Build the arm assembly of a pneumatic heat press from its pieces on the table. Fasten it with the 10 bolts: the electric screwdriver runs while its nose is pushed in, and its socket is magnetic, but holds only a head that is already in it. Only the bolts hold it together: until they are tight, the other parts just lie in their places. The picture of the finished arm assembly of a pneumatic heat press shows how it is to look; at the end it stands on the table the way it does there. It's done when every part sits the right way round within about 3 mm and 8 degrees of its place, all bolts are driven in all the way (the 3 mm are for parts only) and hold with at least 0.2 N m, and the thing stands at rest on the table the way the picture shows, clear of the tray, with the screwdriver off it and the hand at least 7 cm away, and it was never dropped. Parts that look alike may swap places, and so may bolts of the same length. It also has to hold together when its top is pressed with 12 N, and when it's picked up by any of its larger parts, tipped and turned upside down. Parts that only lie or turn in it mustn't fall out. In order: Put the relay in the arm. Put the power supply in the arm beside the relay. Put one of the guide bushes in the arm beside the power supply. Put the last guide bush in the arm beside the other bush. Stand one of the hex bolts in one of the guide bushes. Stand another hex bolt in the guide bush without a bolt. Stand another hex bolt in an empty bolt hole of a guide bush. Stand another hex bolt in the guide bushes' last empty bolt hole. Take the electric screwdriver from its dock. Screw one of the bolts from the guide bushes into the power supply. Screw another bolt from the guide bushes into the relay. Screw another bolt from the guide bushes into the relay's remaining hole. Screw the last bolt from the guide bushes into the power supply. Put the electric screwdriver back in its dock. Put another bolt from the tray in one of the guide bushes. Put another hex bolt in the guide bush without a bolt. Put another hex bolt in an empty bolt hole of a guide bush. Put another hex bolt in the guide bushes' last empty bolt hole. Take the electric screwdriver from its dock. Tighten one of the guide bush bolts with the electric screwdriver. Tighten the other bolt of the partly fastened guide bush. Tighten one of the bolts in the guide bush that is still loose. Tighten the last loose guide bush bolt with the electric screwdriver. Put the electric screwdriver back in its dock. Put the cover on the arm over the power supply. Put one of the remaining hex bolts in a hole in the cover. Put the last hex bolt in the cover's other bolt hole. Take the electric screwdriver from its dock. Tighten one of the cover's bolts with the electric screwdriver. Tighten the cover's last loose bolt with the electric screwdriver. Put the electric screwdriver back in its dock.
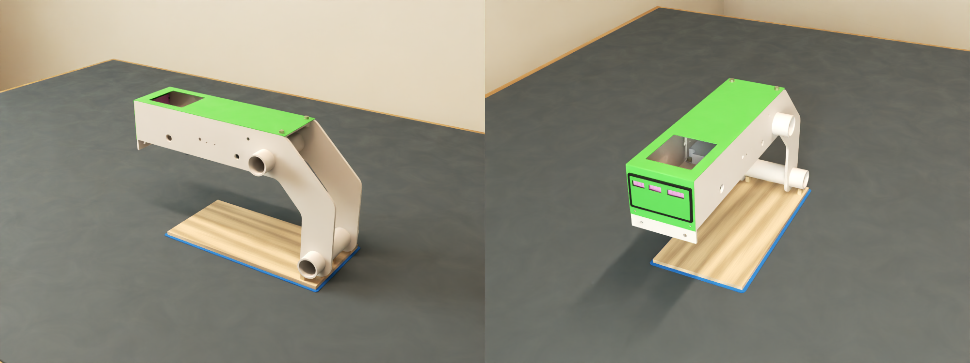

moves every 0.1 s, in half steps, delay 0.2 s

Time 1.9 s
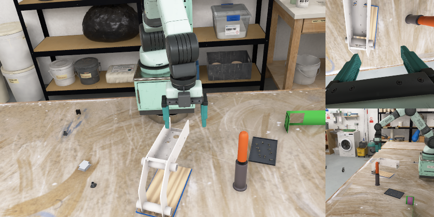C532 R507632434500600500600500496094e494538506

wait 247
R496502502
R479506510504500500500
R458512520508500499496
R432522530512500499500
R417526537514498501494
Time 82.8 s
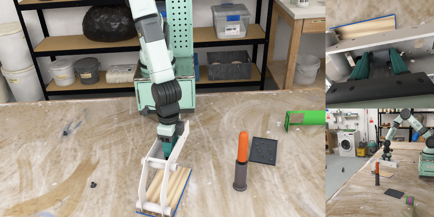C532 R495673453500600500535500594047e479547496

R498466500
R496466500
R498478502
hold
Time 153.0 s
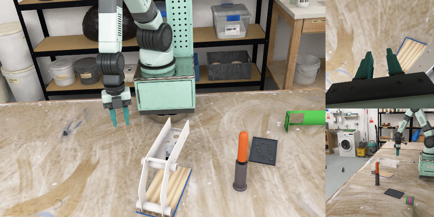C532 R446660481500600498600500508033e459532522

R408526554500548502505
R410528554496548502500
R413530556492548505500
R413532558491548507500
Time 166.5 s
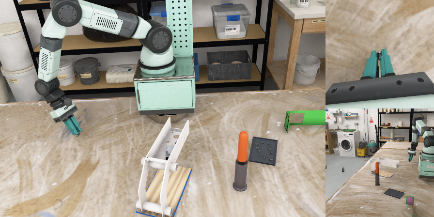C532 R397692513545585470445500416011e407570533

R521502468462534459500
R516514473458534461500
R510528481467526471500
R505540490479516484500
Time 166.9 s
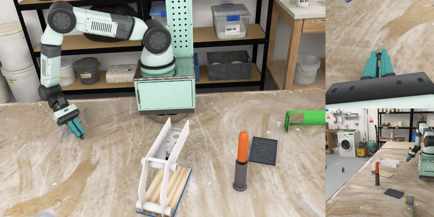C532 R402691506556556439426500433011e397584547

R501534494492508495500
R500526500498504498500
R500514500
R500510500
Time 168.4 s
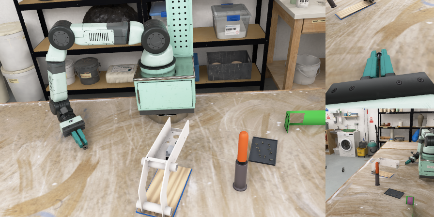C532 R403700503554541426419500441011e393598552

R500504500
hold
hold
hold
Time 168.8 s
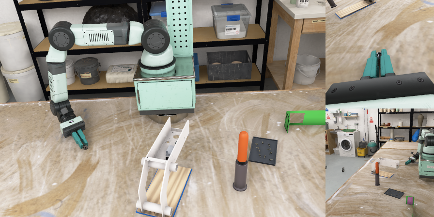C532 R403701504554541426419500441011e393599552

hold
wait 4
R502502498500500500540
R502502498500500500540
R502502498500500500540
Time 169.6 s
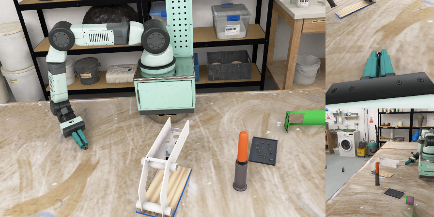C532 R403701504554540426419500441011e393599552

R500502498500500500539
R500500500
hold
hold
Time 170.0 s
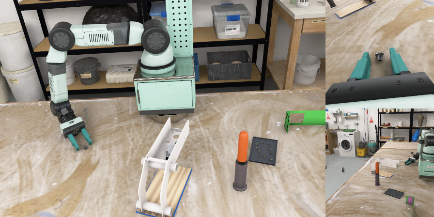C532 R403701503554540426419500441056e393599552

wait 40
R496492504500498500489
R493476513500494500500
R495470514500482500487
R505478510500460500500
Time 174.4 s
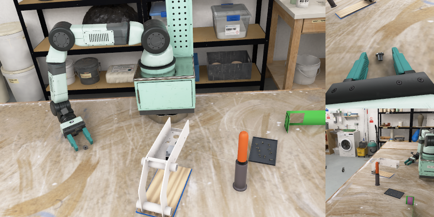C532 R403700504554540427420500440054e394597552

R512488503500444500500
R516494501500438500500
R516496503500436500500
R514496503500436500500
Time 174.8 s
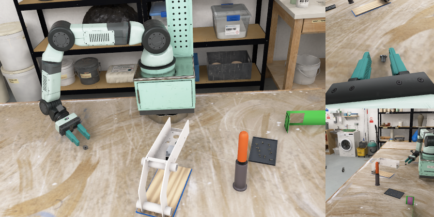C532 R404696506574541447442500419043e395599542

R512496503500436500503
R512496503500438500500
R510496503500438500497
R508496503500438500500
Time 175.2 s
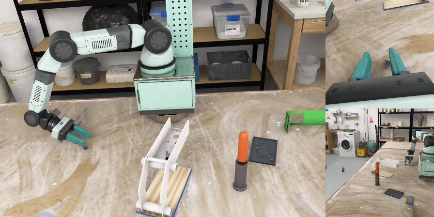C532 R407695507590541486485499401046e399605528

R506496501500436500500
R504496504500438500500
R502496504500438502500
R502496502500436502500
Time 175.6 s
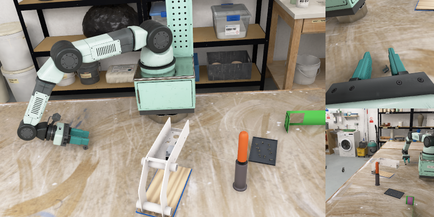C532 R408694507587541528530499405041e406608515

R500496500500438500500
R500496500500438500503
R498496498500438500500
R496496496500436500500
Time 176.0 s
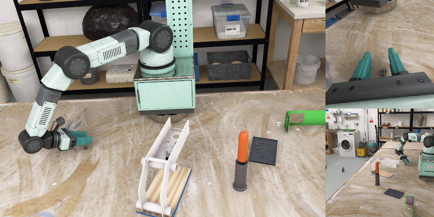C532 R408693508565542564570499429041e415607502

R494496497500438500494
R494496495500438500500
R493494493500438502500
R495496490500438502504
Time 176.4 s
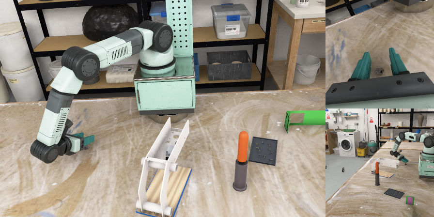C532 R407692507529542586595499468044e427602491

R495496486500436500490e561464467
R495496486500436500500
R495496484500436500500
R494496482500438500500
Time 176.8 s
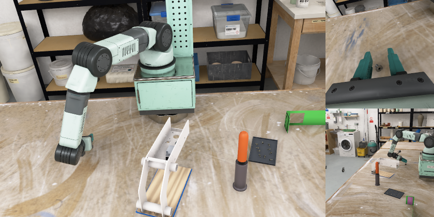C532 R406691505487542590599500514034e440595483

R495504486498446500500
R493518493498462500500
R494526499500478500500
R496522502500490500505
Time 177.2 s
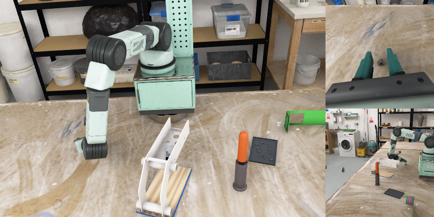C532 R405692502452542576584500554034e453591479

R498514504
R498508502
hold
R500502500
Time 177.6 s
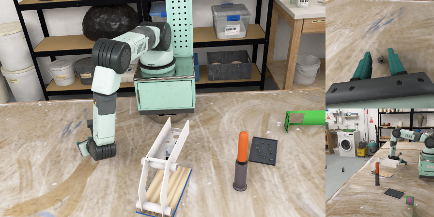C532 R404696503446542573581500559039e454594478

hold
hold
R500500500500500500503
hold
R500500500500500500496
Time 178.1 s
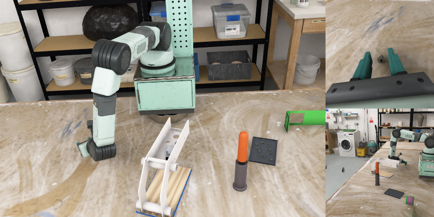C532 R404696503447543573581500559040e453594478

hold
hold
hold
hold
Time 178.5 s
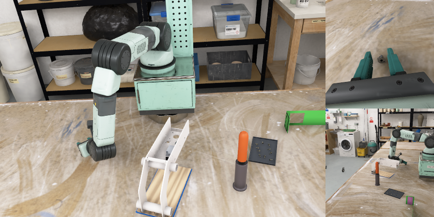C532 R404696503447543573581500559036e453594478

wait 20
R500500500500500500494
R498502504
R497506506
R497508506
R498510502
R500510500
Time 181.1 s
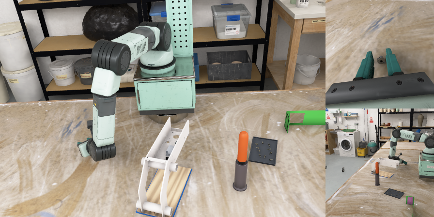C532 R403697504447542573581500559030e453595478

R500510500
R500510500
R500510500
R500510500
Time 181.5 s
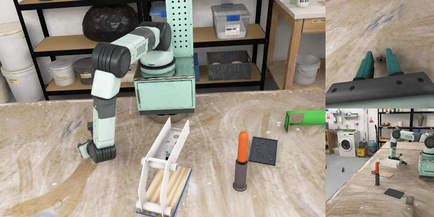C532 R403700504447542573581500559030e453597477

R500508500
R500506500
R500504500
R500504500
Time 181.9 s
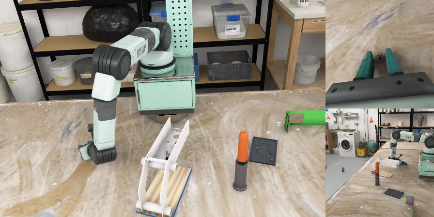C532 R403701504447542573581500559030e453598477

R500506500
R500500500
hold
hold
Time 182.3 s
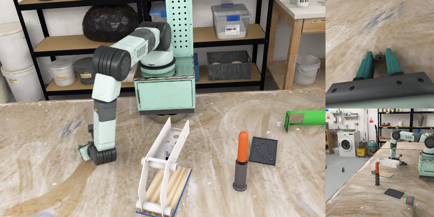C532 R403702504446542573581500559030e453599477

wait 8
R500500500500500500470
hold
hold
hold
hold
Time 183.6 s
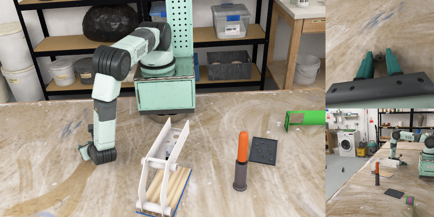C532 R403702504447543573581500559020e453599477

hold
hold
R500492500
R500482500
R500478500
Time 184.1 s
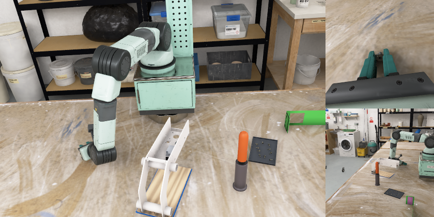C532 R403701504447542573581500559020e453598477

R500482500
R500488500
hold
hold
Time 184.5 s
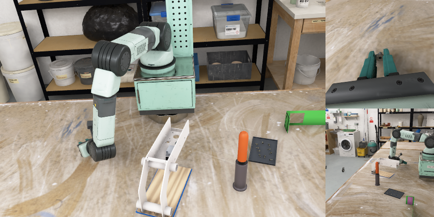C532 R403697504447543573581500559020e453595478

R500500500
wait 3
R510496497498508498500
R533486491489524493500
R557476485483538489500
R573468482477550488500
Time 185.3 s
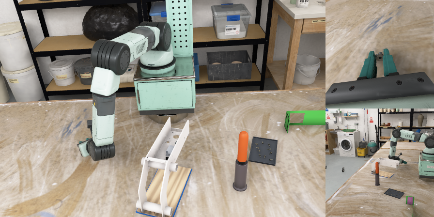C532 R407696503453546575585500553020e452592479

R582464477473556486500
R586460474471558488500
R588458472471558492500
R588458470469558495500
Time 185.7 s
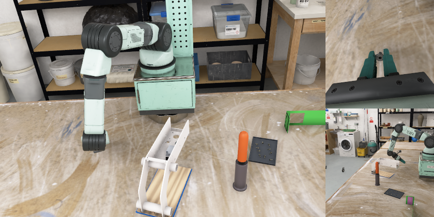C532 R423689498487563576598499517020e446578485

R590454468468560497500
R587454466468558501500
R585454464470558505500
R581454467470558507500
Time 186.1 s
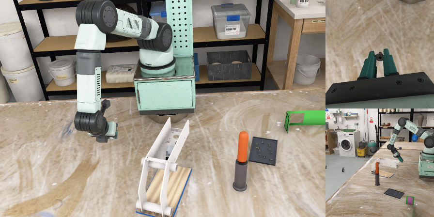C532 R442679491517579558597497476020e445562495

R579454465471558511500
R577456465473558512500
R575456465473558516500
R571456466475558518500
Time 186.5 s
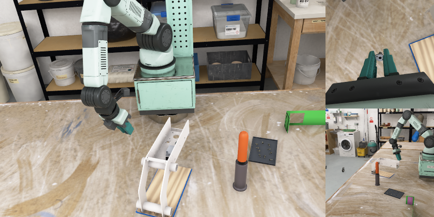C532 R459670484529591531579495439020e452546505

R569456466478556520500
R567456466480556524500
R561460469482556526500
R560462471486554525500
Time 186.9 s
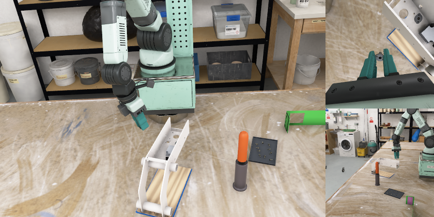C532 R474660477521598504549493413020e467533516

R552468475488550525500e587476533
R546472480492548525500
R541478482494546525500e582494519
R539482483496548526500
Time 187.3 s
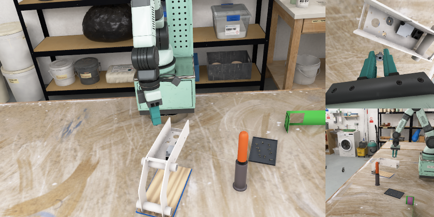C532 R485653471501600491514491401020e487527522

R535488485498552528500
R529502487500552528500
R519524492502546526500
R510542497502534518500
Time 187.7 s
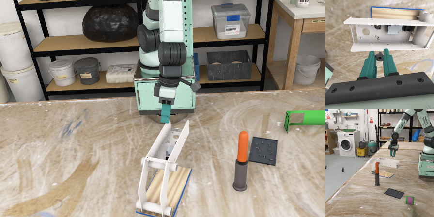C532 R492651468478597493480489403020e506530523

R502554500
R498556498
R496552498
R498538500
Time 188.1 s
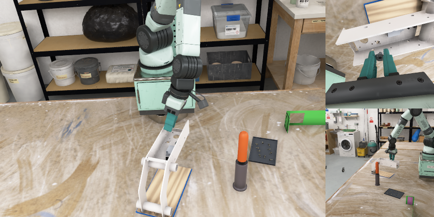C532 R493662468469595498467488407020e516539515

R498526500
R500514500
R500508500
R500504500
